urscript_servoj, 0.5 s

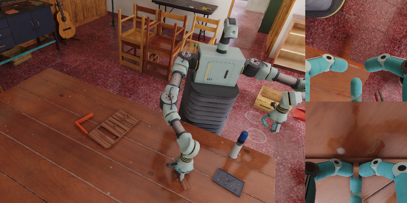R joints 77 19 -89 49 -126 95 10, 642 -196 5, 0 1 -100, -99 16 0, 8, tips 0 -12 133, 10 6 133, -10 5 132. L joints 76 71 -72 132 -131 122 139, 345 332 140, -3 2 -100, -50 87 3, 29, tips 0 23 133, 19 -12 133, -19 -11 133. Torso joints 309. Base. Camera 1251 -383 997, -77 -1 -64, -8 99 8
servoj([1.3504, 0.3360, -1.5533, 0.8512, -2.1920, 1.6613, 0.1795]) # right
rq_move(241) # right
set_thumb([0.000, -0.012, 0.133]) # right
set_index([0.010, 0.006, 0.133]) # right
set_middle([-0.010, 0.005, 0.132]) # right
servoj([1.3296, 1.2334, -1.2637, 2.3015, -2.2898, 2.1230, 2.4221]) # left
rq_move(203) # left
set_thumb([0.000, 0.023, 0.133]) # left
set_index([0.019, -0.012, 0.133]) # left
set_middle([-0.019, -0.011, 0.133]) # left
set_torso([0.309])
set_base([0.000, 0.000, 0.0000])

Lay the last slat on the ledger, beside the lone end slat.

servoj([1.3980, 0.3789, -1.5644, 0.9304, -2.1871, 1.7104, 0.1875]) # right
rq_move(255) # right
set_thumb([0.000, -0.011, 0.132]) # right
set_index([0.008, 0.003, 0.131]) # right
set_middle([-0.009, 0.005, 0.131]) # right
servoj([1.3303, 1.2328, -1.2642, 2.3024, -2.2908, 2.1244, 2.4228]) # left
set_index([0.020, -0.012, 0.133]) # left
